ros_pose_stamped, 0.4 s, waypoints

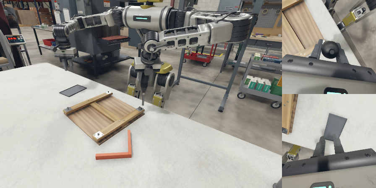R 411 -311 172, 0 0 -100, 58 -82 0, 24. L 306 165 201, -30 -31 -90, -71 71 -1, 36. Base. Camera 857 522 481, -73 -49 -48, -58 82 4
right_pose: {position: {x: 0.4108, y: -0.3109, z: 0.1722}, orientation: {x: -0.953, y: -0.303, z: 0.000, w: 0.000}}
right_gripper: {position: 0.0236}
left_pose: {position: {x: 0.3065, y: 0.1654, z: 0.2010}, orientation: {x: 0.373, y: -0.901, z: 0.088, w: 0.205}}
left_gripper: {position: 0.0356}
base: {forward: 0.0000, left: 0.0000, turn_left: 0.000}

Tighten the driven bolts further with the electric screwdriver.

right_pose: {position: {x: 0.4106, y: -0.3110, z: 0.1720}, orientation: {x: -0.953, y: -0.303, z: 0.000, w: 0.000}}
left_pose: {position: {x: 0.3093, y: 0.1654, z: 0.1867}, orientation: {x: 0.374, y: -0.900, z: 0.085, w: 0.208}}
left_gripper: {position: 0.0258}
base: {forward: -0.0002, left: 0.0000, turn_left: 0.000}
